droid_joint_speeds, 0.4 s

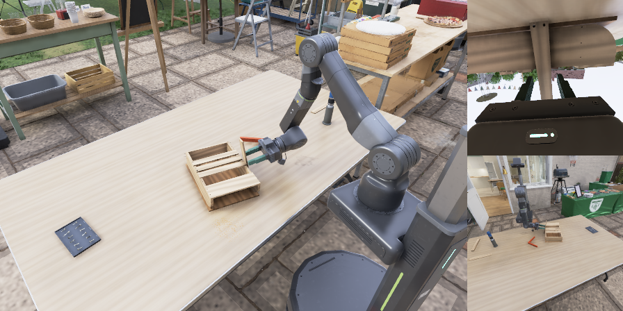R joints -11 62 96 101 75 22, 456 306 860, 8 98 -18, -100 8 0, 48. Torso joints 454. Base. Camera -418 810 1645, 71 -36 -61, -45 -89 0

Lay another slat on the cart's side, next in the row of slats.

[0.00, 0.00, 0.00, 0.00, 0.00, 0.00, 0.93, 0.000, 0.000, 0.000, 0.000]
